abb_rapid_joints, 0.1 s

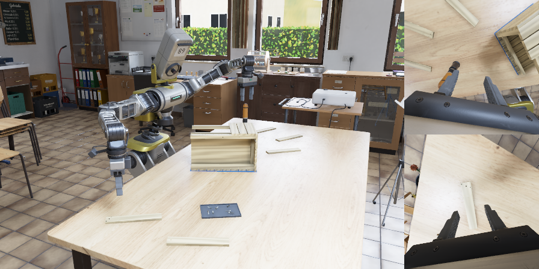R joints 129 85 -131 45 -86 90 101, 295 -723 124, 0 0 -100, -61 79 0, 58. L joints 128 49 -106 95 -65 101 20, 431 248 291, 0 0 -100, -42 -91 0, 58. Torso joints 319. Base. Camera 1053 -1594 662, -42 86 -29, 90 44 0
T_ROB_R: MoveAbsJ [128.6,85.1,-130.8,45.0,-86.3,90.4,101.1], vmax, fine, tool0;
T_ROB_R: g_MoveTo 57.6;
T_ROB_L: MoveAbsJ [127.6,49.0,-105.8,94.8,-64.6,101.1,20.0], vmax, fine, tool0;
T_ROB_L: g_MoveTo 58.0;
Set_torso [319.5];
Set_base [0.0,0.0,0.0];

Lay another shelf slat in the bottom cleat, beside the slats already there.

T_ROB_R: MoveAbsJ [121.6,82.2,-131.9,44.0,-79.6,85.5,103.4], vmax, fine, tool0;
T_ROB_R: g_MoveTo 60.6;
T_ROB_L: MoveAbsJ [127.9,48.8,-105.6,94.3,-64.3,101.6,19.8], vmax, fine, tool0;
Set_torso [315.5];
Set_base [-0.3,-0.1,0.0];
